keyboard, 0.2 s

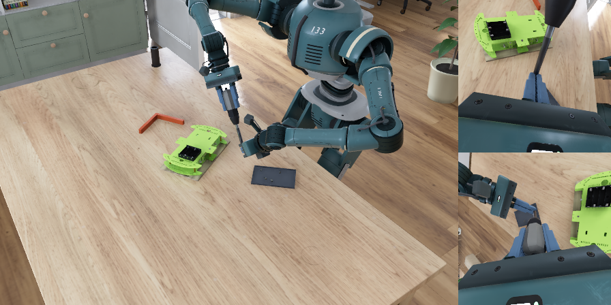R 5 776 1251, 28 87 -42, -90 39 22, 31. L 52 901 1181, -40 68 61, 83 -2 56, 1. Base. Camera 1017, 0 61 79, 100 0 0

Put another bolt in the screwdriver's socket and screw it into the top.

R> x31 L> d1 f1 z9
